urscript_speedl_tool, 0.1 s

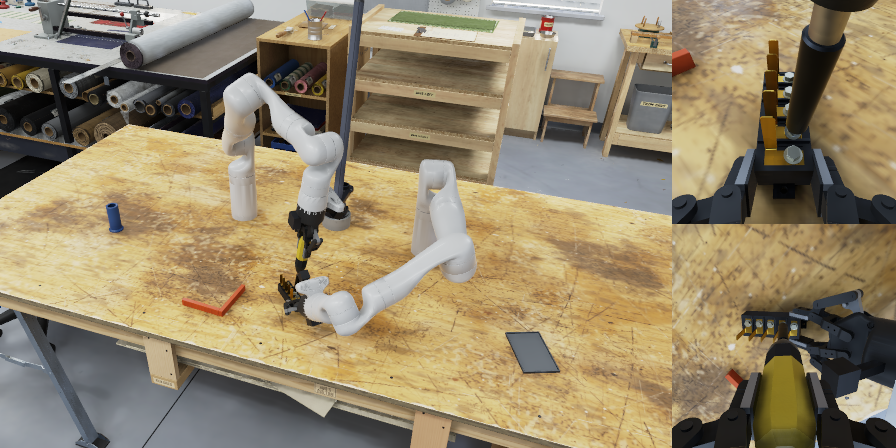R -58 867 1287, -14 98 12, 45 17 -87, 31. L -77 1053 1278, -40 52 75, 89 0 47, 36. Camera 1078, 2 53 85, 100 -3 0

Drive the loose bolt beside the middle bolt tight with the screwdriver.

speedl(in_tool([0.002, 0.002, 0.011, 0.00, 0.00, 0.00]), a=5) # right
rq_move(254) # right
speedl(in_tool([0.000, 0.000, 0.000, 0.00, 0.00, 0.00]), a=5) # left
rq_move(176) # left
